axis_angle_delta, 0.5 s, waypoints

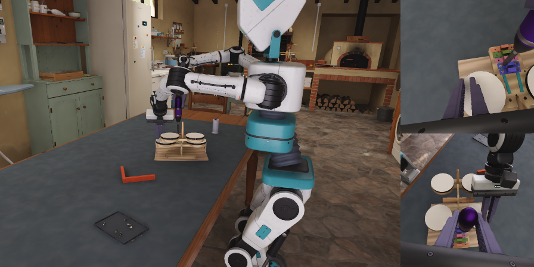R 514 -134 1005, -12 59 -80, 98 21 0, 35. L 585 -72 854, 20 -46 -86, -92 -39 0, 13. Base. Camera -5 1240 1311, 27 -92 -29, -96 -29 4

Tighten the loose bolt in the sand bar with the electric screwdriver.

right position: -3.0 -1.1 0.2; rotation: 0.80 0.42 0.42 0.1; gripper: 2.5
left position: -0.1 0.0 -0.4; rotation: 0.41 0.75 -0.52 0.4; gripper: 1.2
base: 0.0 0.0 0.0
